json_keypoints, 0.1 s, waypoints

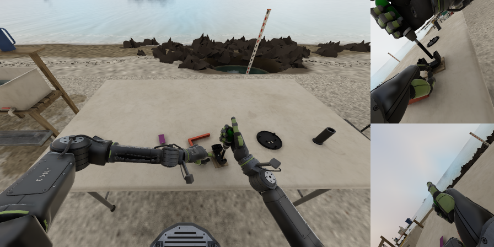R 436 -119 210, 32 93 19, 92 -35 16, 0, tips 66 94 80, 22 45 81, 6 36 72, -11 34 69, -29 47 76. L 421 -81 0, 13 -22 -97, -49 83 -26, 0, tips 32 -78 95, 29 -110 121, 5 -41 64, -10 -38 59, -22 -38 55. Base. Head 0 45. Camera 103 -1 591, 71 0 -71, 0 -100 0
{"right": {"points": [397.4, -230.0, 187.2, 426.8, -115.2, 208.2, 445.3, -122.2, 211.4], "thumb": [66.3, 94.4, 79.8], "index": [21.6, 44.7, 81.0], "middle": [5.5, 36.3, 71.6], "ring": [-11.4, 33.8, 68.7], "little": [-28.9, 46.9, 75.6]}, "left": {"points": [405.4, -54.3, 116.3, 416.3, -72.7, -2.2, 426.1, -89.4, 3.0], "thumb": [32.4, -78.2, 94.6], "index": [29.0, -109.9, 121.1], "middle": [5.4, -40.5, 64.0], "ring": [-9.7, -38.0, 59.0], "little": [-21.8, -37.8, 54.7]}, "base": [0.0, 0.0, 0.000], "head": [0.001, 0.786]}

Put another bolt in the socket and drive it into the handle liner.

{"right": {"points": [397.8, -230.3, 183.0, 426.8, -115.5, 204.8, 445.3, -122.5, 207.8], "thumb": [64.0, 95.5, 80.1], "index": [21.7, 45.0, 79.5], "middle": [5.5, 37.4, 69.6], "ring": [-11.5, 34.9, 67.5], "little": [-29.0, 47.6, 75.5]}, "left": {"points": [404.0, -52.0, 106.9, 415.0, -71.0, -11.5, 424.8, -87.6, -6.2], "thumb": [32.3, -78.1, 93.9], "index": [29.1, -109.9, 121.2], "middle": [5.1, -40.2, 64.7], "ring": [-9.8, -37.7, 59.4], "little": [-21.7, -37.7, 55.4]}, "base": [0.0, 0.4, 0.001], "head": [0.004, 0.787]}
